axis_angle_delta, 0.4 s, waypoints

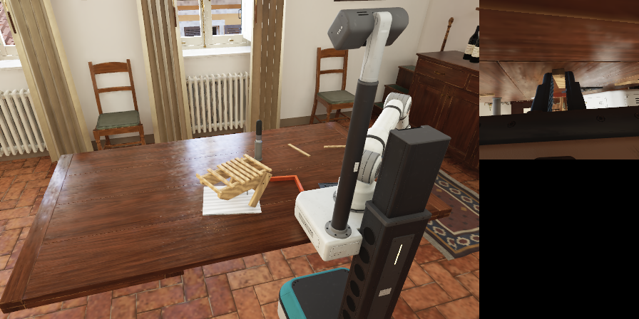R 432 -368 19, -23 75 -62, -96 -29 0, 15. Base. Camera -794 689 874, 84 -22 -50, -25 -97 0

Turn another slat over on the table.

position: 2.6 4.8 8.3; rotation: -0.95 -0.30 0.00 24.9; gripper: 1.2
